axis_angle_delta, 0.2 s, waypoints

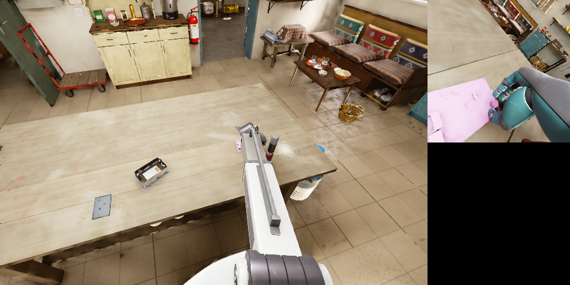R 717 -311 32, 0 -1 -100, 36 -93 1, 24, tips 15 28 122, 24 67 123, 7 67 122, -8 32 78, -18 32 70. Base. Camera 31 149 905, 65 -19 -73, -27 -96 0

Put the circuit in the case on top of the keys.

position: 0.1 0.0 -0.5; thumb: 0.0 0.0 0.0; index: 0.0 0.0 0.0; middle: 0.0 0.0 0.0; ring: 0.0 0.0 0.0; little: 0.0 0.0 0.0
base: 0.0 0.0 0.0
